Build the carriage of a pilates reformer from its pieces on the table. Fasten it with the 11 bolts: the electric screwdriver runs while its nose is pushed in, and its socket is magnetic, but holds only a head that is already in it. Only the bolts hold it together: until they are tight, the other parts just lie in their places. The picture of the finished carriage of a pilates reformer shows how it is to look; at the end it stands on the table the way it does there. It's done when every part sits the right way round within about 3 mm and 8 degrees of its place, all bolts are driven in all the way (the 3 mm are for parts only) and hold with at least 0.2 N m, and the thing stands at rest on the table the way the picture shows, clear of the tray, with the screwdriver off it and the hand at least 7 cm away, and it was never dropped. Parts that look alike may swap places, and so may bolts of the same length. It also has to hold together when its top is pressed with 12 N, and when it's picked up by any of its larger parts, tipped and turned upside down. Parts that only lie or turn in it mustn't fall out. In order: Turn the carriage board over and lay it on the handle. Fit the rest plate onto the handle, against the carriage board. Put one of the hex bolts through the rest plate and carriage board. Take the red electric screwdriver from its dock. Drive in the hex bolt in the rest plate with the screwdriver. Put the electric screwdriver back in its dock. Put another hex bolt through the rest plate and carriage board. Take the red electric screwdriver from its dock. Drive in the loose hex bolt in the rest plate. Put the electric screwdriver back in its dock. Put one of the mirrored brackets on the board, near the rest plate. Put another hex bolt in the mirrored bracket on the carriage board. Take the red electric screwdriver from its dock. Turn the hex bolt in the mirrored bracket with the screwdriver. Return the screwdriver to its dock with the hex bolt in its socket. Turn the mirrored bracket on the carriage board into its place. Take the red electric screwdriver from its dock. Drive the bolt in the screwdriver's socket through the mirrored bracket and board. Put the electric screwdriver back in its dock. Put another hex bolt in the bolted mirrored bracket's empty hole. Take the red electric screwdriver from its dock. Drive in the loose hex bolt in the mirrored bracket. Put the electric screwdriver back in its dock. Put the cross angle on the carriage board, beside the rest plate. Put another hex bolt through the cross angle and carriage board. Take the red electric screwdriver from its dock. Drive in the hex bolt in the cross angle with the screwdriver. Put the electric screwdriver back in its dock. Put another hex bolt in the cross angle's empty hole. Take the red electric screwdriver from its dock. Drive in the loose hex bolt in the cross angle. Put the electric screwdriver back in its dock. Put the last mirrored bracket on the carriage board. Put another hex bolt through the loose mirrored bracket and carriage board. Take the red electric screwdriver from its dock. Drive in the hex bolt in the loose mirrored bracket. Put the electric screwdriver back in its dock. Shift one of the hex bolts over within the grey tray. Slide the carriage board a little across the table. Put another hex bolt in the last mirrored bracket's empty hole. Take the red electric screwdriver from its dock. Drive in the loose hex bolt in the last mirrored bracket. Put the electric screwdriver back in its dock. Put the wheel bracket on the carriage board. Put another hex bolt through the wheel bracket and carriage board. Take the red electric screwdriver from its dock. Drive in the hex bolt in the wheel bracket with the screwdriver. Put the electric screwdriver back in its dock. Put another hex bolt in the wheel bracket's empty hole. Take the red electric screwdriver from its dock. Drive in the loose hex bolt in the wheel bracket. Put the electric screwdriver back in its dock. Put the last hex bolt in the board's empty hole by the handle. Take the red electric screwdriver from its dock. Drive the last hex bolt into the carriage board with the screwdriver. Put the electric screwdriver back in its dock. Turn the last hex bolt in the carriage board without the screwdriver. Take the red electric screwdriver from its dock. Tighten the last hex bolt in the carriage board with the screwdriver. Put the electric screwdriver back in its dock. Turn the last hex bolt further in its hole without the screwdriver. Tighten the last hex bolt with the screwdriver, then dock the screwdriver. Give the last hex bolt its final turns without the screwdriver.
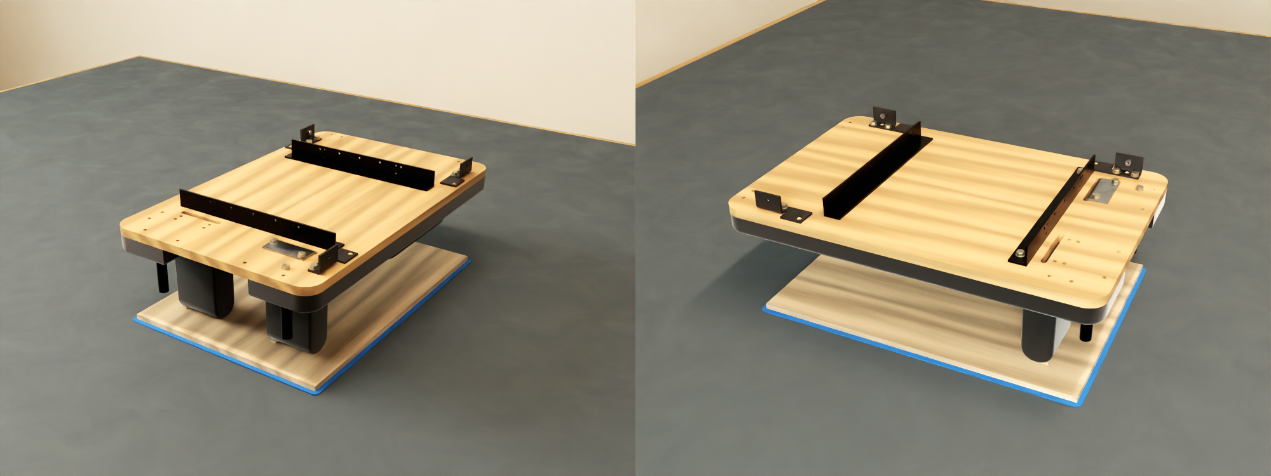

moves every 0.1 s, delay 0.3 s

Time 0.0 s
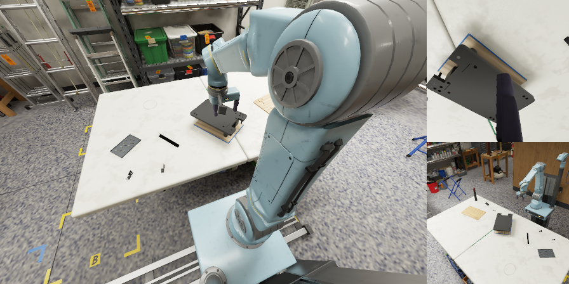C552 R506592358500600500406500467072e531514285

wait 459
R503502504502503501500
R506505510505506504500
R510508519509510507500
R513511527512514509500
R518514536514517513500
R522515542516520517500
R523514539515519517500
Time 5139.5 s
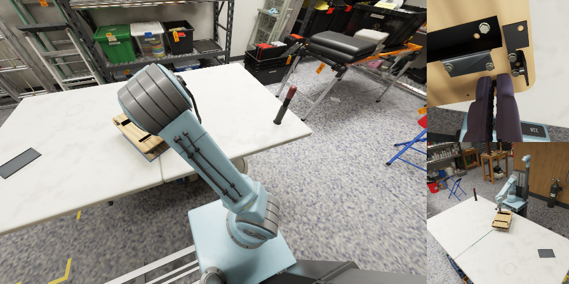C552 R451625370500600500568500573005e477537303

R501498500
R501498500
R500498500
R500497501
R500494501
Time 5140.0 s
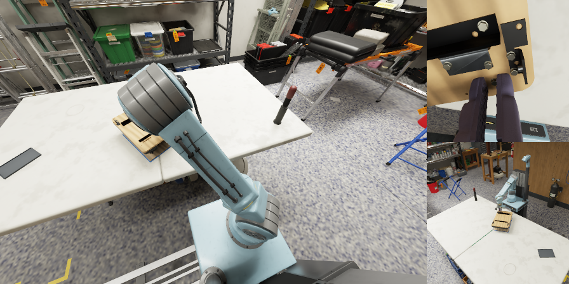C552 R451625370500600500568500573010e477537303

R500492501
R499493500500497500500
R499497500500491500500
R499499500500482500500
R499500501500474500500
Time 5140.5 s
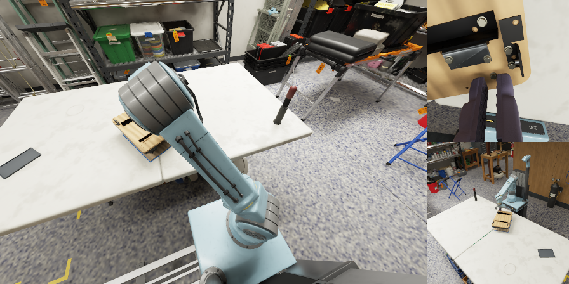C552 R452622371500600500568500573010e478536302

R499500500500466500500
R499500500500459500500
R498500500500456500500
R498500500500455500500
R498501499499455500500
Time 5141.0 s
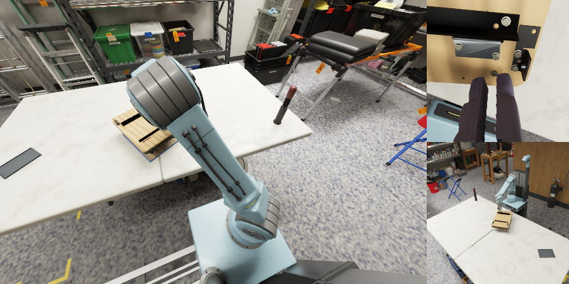C552 R451621371500600500534500594010e482534304

R499500500500455500500
R499500500500454500500
R500500498500454500500
R499501498500458500500
R499500498500464500500
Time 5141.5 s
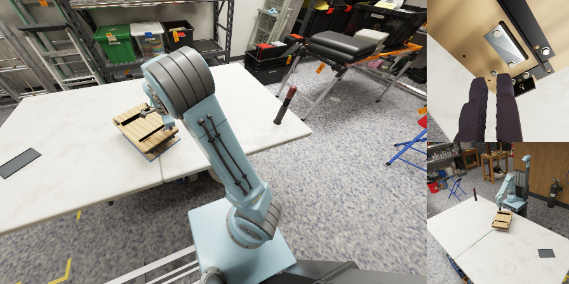C552 R450621370499600500451500587010e488532309

R499500499500472500500
R500500500500481500500
R500500500500489500500
hold
hold
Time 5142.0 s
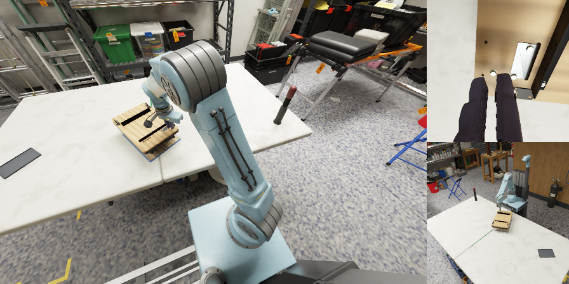C552 R450621369499600500405499532010e493531312

hold
hold
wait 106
R500500500500497500500
R500501500500492500500
R500501500500485500500
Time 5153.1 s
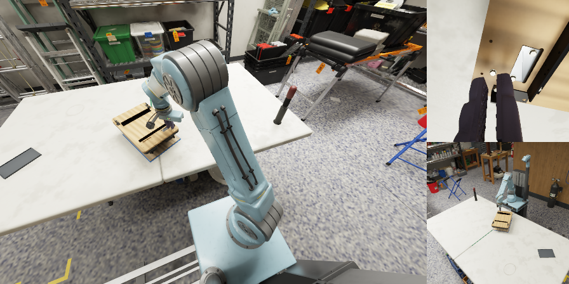C552 R450621369499600500403499523010e493531313

R499500499500476500500
R500500498500468500500
R500500498500460500500
R501500498500456500500
R502499498500455500500
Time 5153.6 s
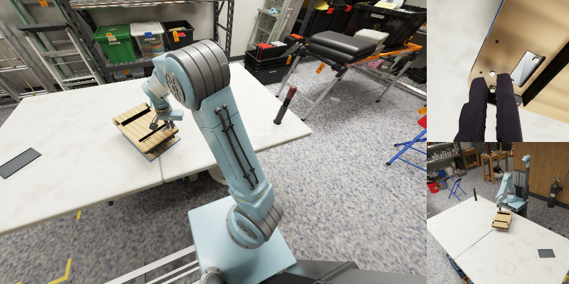C552 R450622369500600500400500500010e495531314

R502499498500455500500
R501500499500454500500
R501501499500455500500
R502501499500455500500
R502501500500458500500
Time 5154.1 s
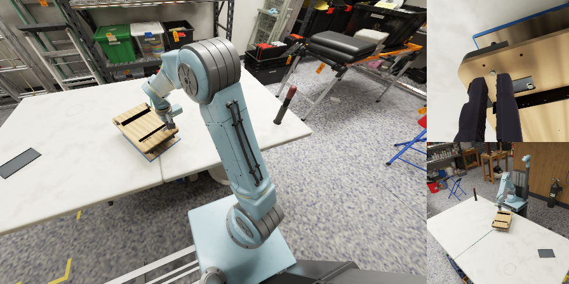C552 R451621368500600500432500427010e500531318

R502500500500463500500
R502500500500470501500
R502500500500479501500
R501500500500488500500
hold
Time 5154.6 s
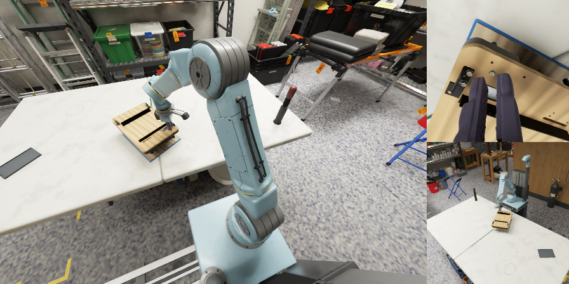C552 R452622368500600500506500400010e505531321

R500500500500499500500
hold
hold
hold
hold
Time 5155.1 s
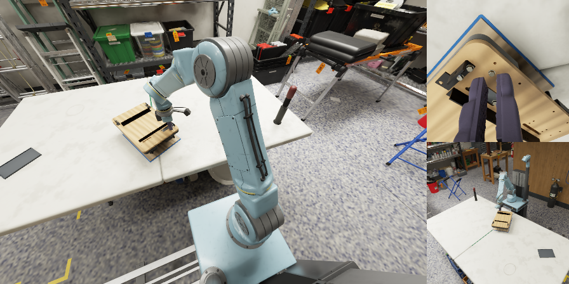C552 R452622368500600500527500404010e506531322

hold
hold
R500502501
R500504501
R500505501
R500503500500501500500
R500502500
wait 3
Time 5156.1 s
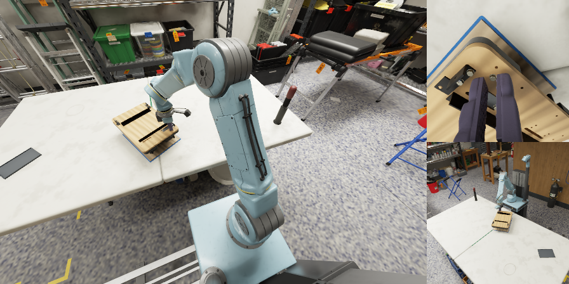C552 R452623369500600500527500404010e506532323

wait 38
R499500501
hold
hold
hold
hold
hold
hold
hold
hold
hold
hold
hold
hold
hold
hold
hold
hold
hold
hold
hold
R500500499
hold
R501500499
hold
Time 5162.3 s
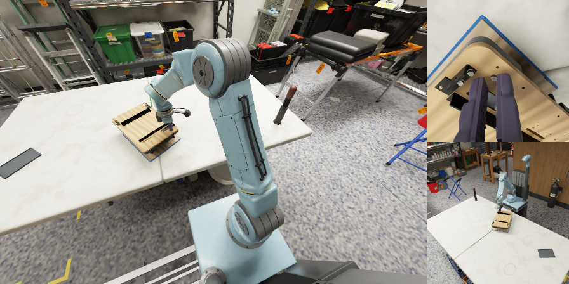C552 R452624369500600500527500404010e505532323

hold
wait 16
R499499500
hold
hold
hold
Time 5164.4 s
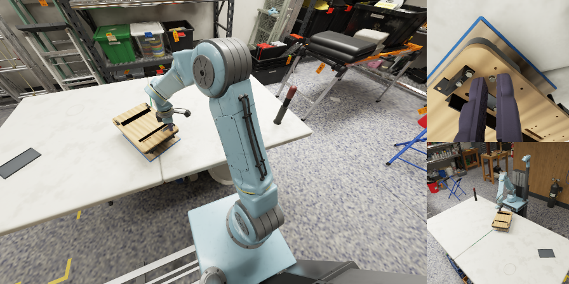C552 R452624368500600500527500404010e506532323

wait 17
R500501501
R500502501
R500504500e499504499
R500504499
hold
R500500500
hold
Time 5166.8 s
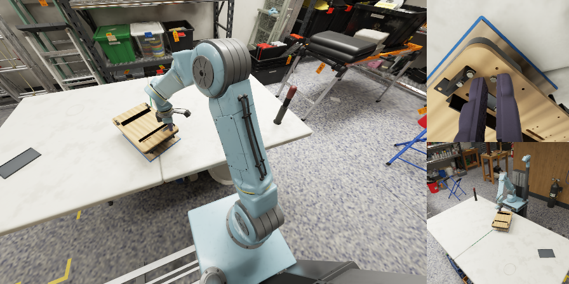C552 R452624369500600500526500404010e505532323

hold
hold
hold
hold
hold
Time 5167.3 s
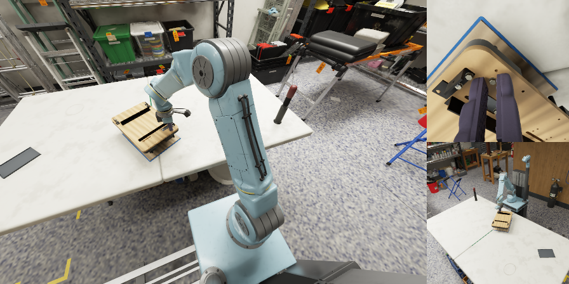C552 R452623369500600500526500404010e505532323

hold
hold
hold
hold
hold
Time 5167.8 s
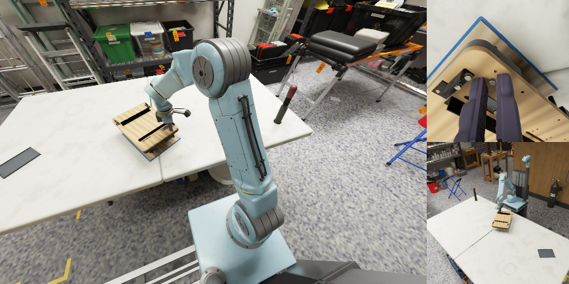C552 R452624369500600500527500404010e505532323

hold
hold
hold
hold
R499500502
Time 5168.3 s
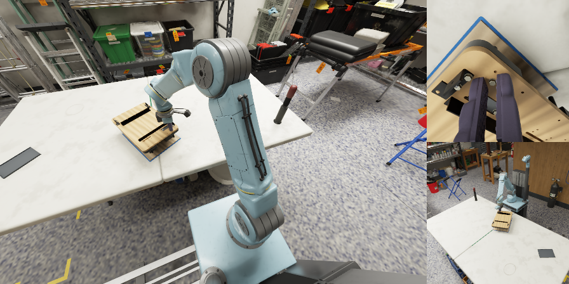C552 R452624369500600500527500404010e505532323

hold
hold
R499500501500500500491
hold
hold
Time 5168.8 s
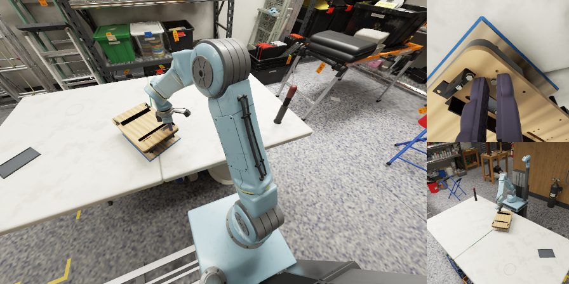C552 R452624369500600500526500404009e505532323

hold
R500501500
hold
hold
hold
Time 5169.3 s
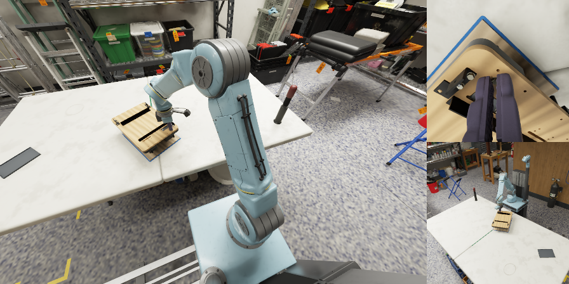C552 R451624369500600500526500404005e505532323

hold
hold
hold
hold
hold
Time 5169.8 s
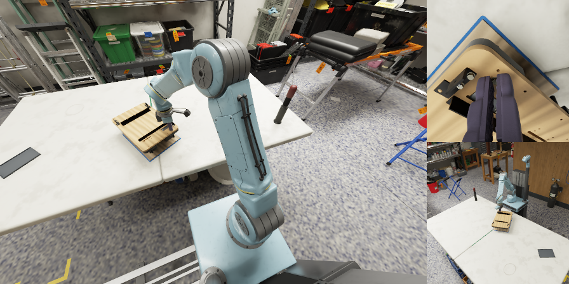C552 R451624369500600500526500404005e505532323

hold
hold
hold
hold
hold
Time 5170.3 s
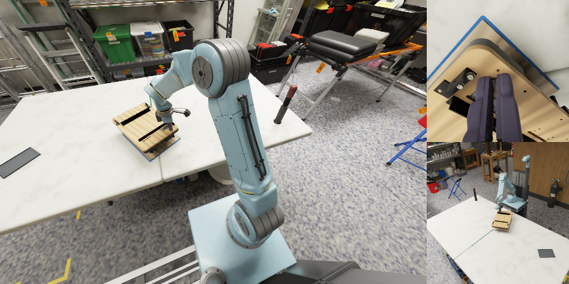C552 R451624369500600500526500404005e505532323

hold
hold
hold
hold
hold
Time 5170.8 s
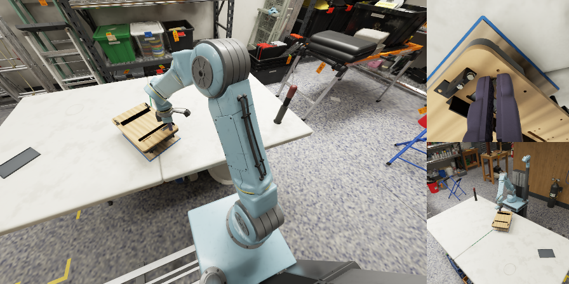C552 R451624369500600500526500404005e505532323

hold
R500501500500501500500
R500501500500507500500
R500502500500515500500
R499502500500523500500
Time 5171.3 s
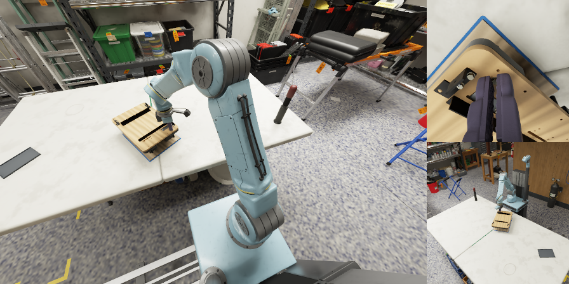C552 R451624369500600500526500404005e505532323

R499503500500529500500
R499504500500535500500
R498504500500539500500
R498504500499541500500
R499505500499542500500
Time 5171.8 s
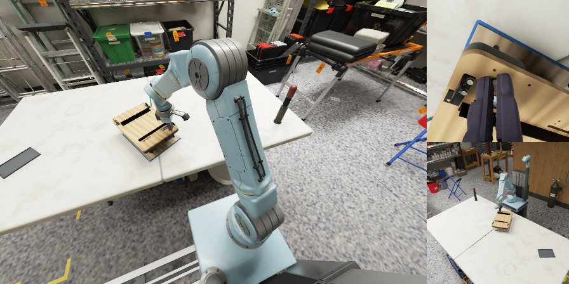C552 R451624369500600500494500400005e503532322

R499505501500541500500
R499504501500542500500
R499504501500542500500
R499505501500541500500
R499505501500542500500
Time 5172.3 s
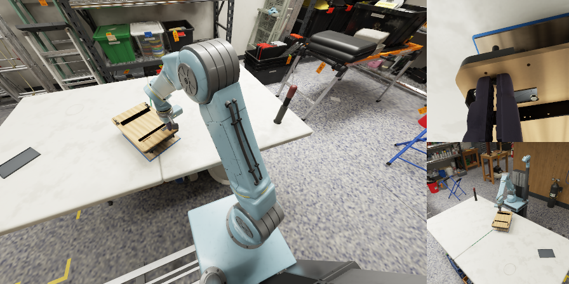C552 R451624369499600501427500432005e498531318

R500504501500542500500
R500504501500542501500
R500504501500542501500
R500504501500542500500
R500504501499541500500
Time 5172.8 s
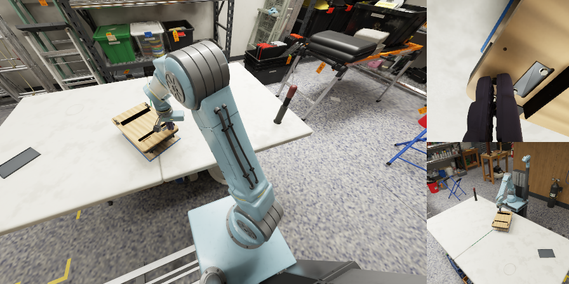C552 R451624370500600501400500504005e494532314

R500504501500540500500
R500505501500539500500
R500504501500536500500
R500504501500533500500
R500504501500530500500
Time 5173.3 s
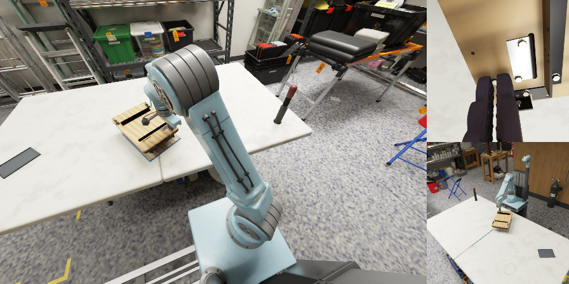C552 R451624370500600500431500573005e489533310

R500505501500529500500
R501505501501528500500
R501505501501528500500
R501505501500528500500
R500505500500527500500
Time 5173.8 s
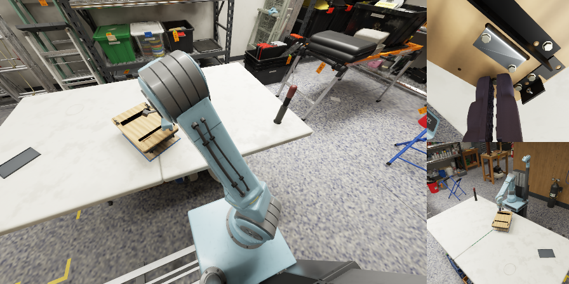C552 R451624370500600500485500599005e484534307

R500505500500526500500
R501505501500524500500
R501505500500524499500
R501505500501524499500
R501505500500521500500
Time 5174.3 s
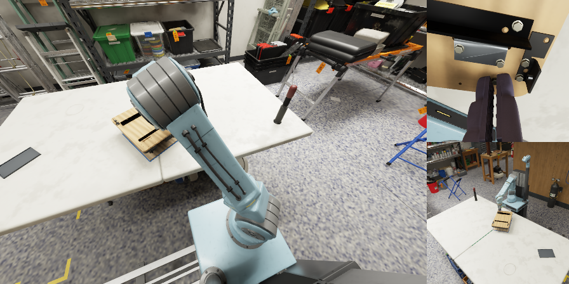C552 R451624370499600500536500593005e480535304

R501505501500519500500
R501505501500519499500
R502504501500518499500
R502504501500512500500
hold
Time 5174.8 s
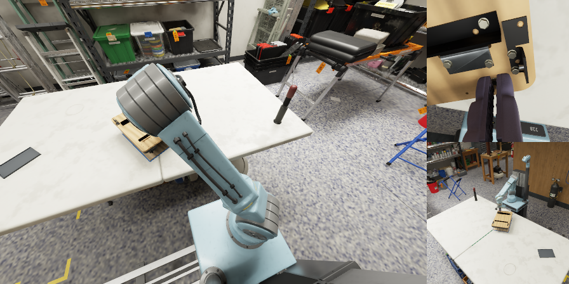C552 R451624370499600500570501571005e477537302

hold
hold
hold
hold
hold
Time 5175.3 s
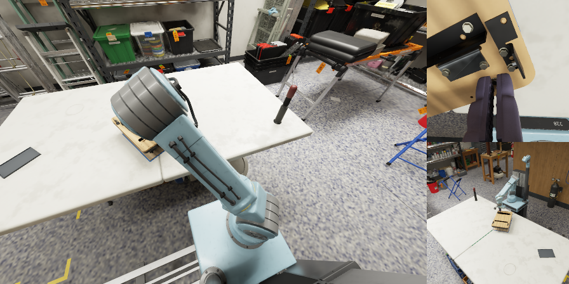C552 R452624370499600500582501558005e475537301

hold
R501503501500500499514
R501501501500500499504
R501500501
R501500501
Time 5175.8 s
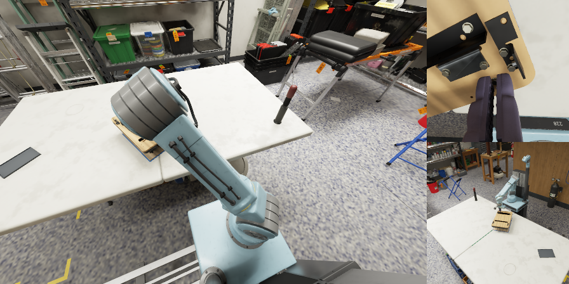C552 R452624370499600500582501558005e475537301

R501499501
R501497501
R500495501
R500491500
R500485500500496500500
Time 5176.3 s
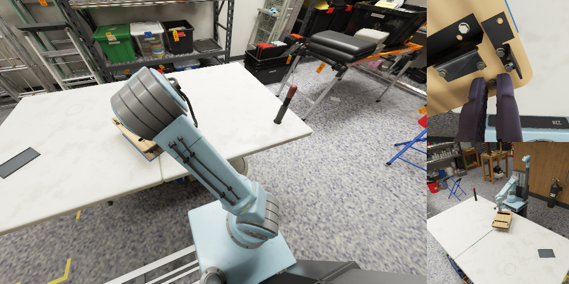C552 R452624370500600500582500558010e475538301

R501478500500482500500
R500473501500469500530
R499467501500461500500
R499463501500457500500
R499461500500455500500
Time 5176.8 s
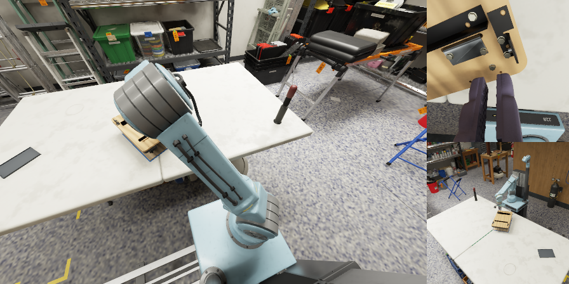C552 R452617370500600500574500567010e479535300

R498463500500457500500
R499469500500466500500
R499477501500477500500
R499486501500486500500
R498493500500492499500
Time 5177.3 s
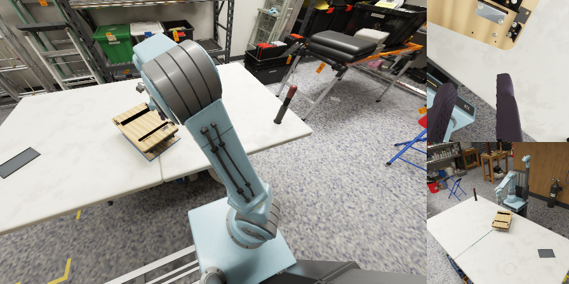C552 R452597370499600501503499600040e491528301

hold
R500500500500499500500
hold
hold
hold
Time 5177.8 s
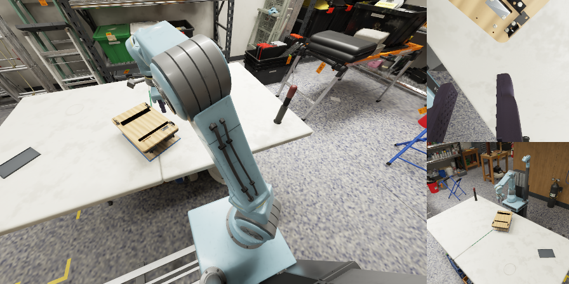C552 R451589371500600501477499597040e493527302

hold
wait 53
R499501501500498500470
R499503501500494500500
R500506500500488500500
R500509499500482500500
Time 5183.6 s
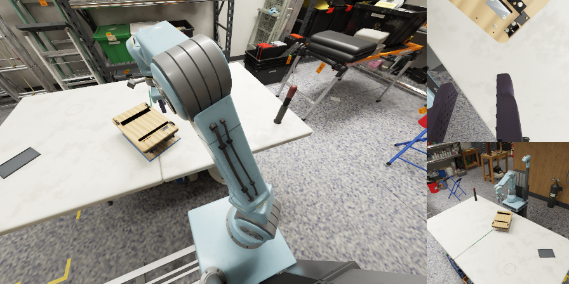C552 R451590371500600501476499597040e494527302

R500511499500477500500
R499513500500473500500
R500514500500472500500
R499515500500472500500
R499514500500472500500
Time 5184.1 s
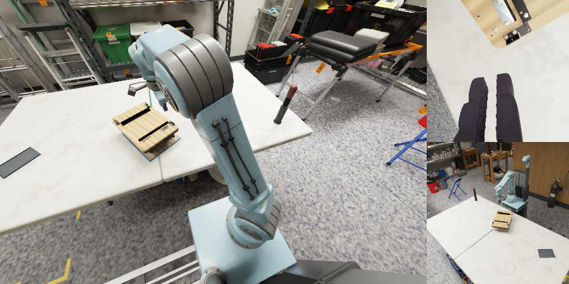C552 R451594370499600500447499585010e494527303

R499513499500472500500
R499513499500472500500
R499513499500471500500
R499514499500472500500
R499513499500473500500
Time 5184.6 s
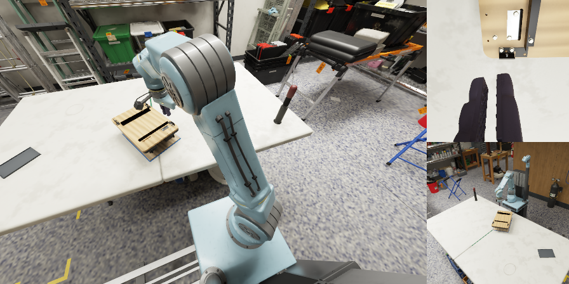C552 R451602370499600500411499545010e495527306

R499513499500472500500
R499513499500471500500
R499513499500472500500
R500513500500472500500
R501514499500473500500
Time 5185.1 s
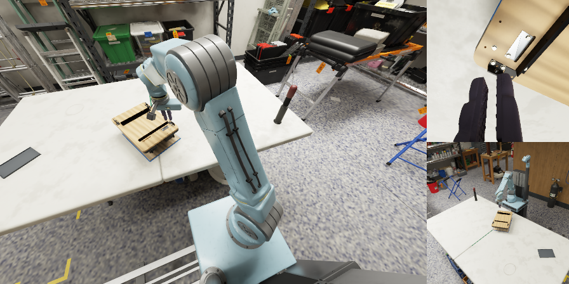C552 R450609370499600500400499493010e496528309

R500514498500477500500
R500515498501483500500
R500516499501490500500
R500514499500497500500
R500510500
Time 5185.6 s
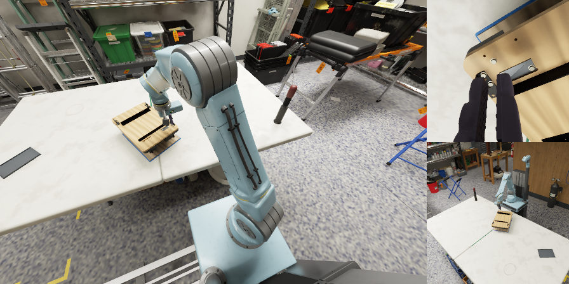C552 R450617369499600500415500447010e497530313

R500506500
R500503500
hold
hold
R500500500
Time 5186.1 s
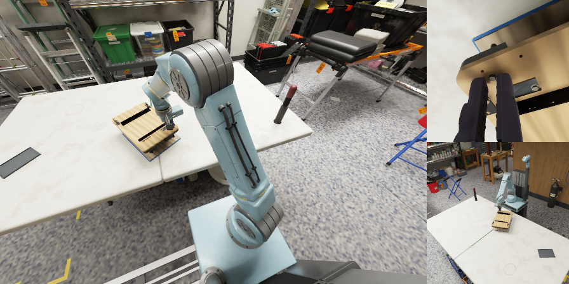C552 R450623369500600500418500442010e496531315

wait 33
R501500501
hold
R501502500
R501503500
hold
R500501500
R501501500
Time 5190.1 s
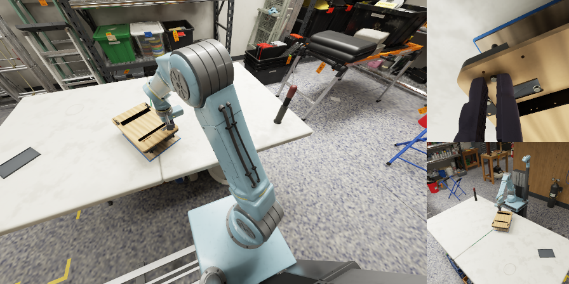C552 R451623369500600500418500442010e496531315

R501501501500500500490
hold
hold
hold
hold
hold
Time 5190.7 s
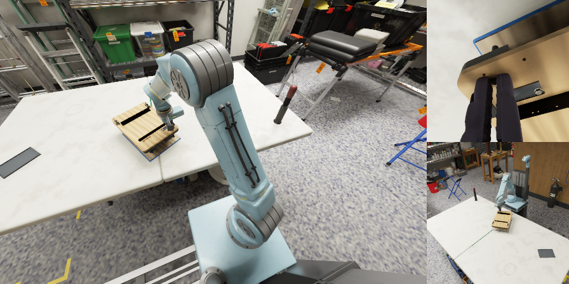C552 R451624369499600500418500442005e496531316

hold
hold
R501501501500503500500
R501502500500511500500
R501502500500520500500
